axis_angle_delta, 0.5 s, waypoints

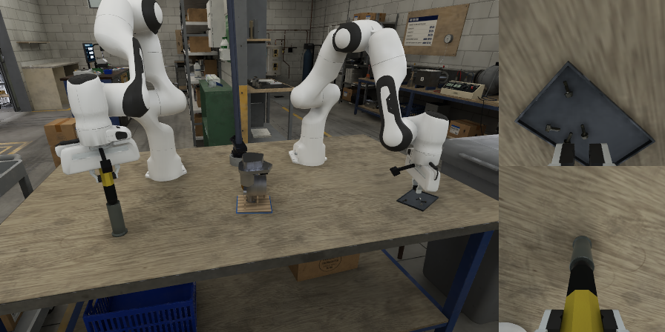R 481 -489 965, 0 1 -100, 34 -94 -1, 30. L 526 585 815, 0 0 -100, -94 34 0, 12. Camera 1310 -239 1325, -89 20 -40, 22 98 -1

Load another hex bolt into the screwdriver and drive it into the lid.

right position: 0.0 -0.1 -0.2; rotation: -0.93 0.13 -0.35 0.4; gripper: 0.0
left position: 0.1 0.6 -1.9; rotation: 0.36 -0.90 -0.23 0.5
